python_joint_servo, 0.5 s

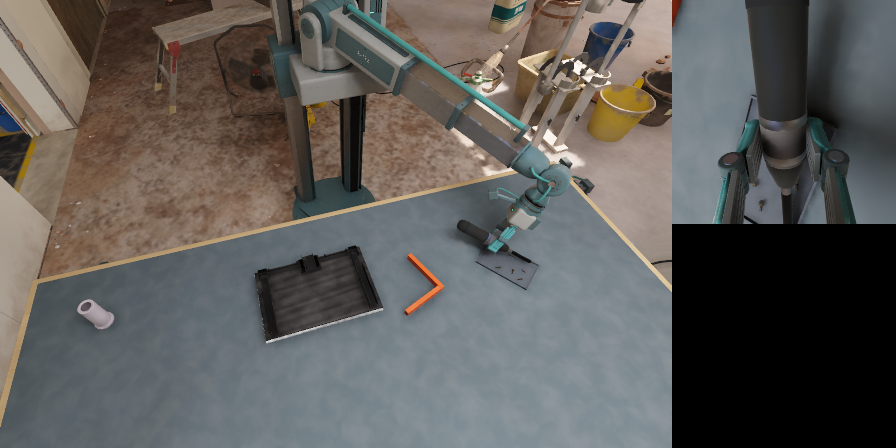R joints -31 77 161 161 -25 -88 -19, 721 289 46, 7 -45 -89, -79 52 -33, 34. Torso joints 690. Base. Camera 1177 -277 909, -59 14 -79, 27 96 -3
arm.servo_j([-0.542, 1.350, 0.161, 0.161, -0.438, -1.543, -0.330])
arm.gripper.move(0.034)
torso.move(0.690)
base.move(0.000, 0.000, 0.000)

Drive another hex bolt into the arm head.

arm.servo_j([-0.495, 1.375, 0.170, 0.170, -0.284, -1.649, -0.393])
arm.gripper.move(0.000)
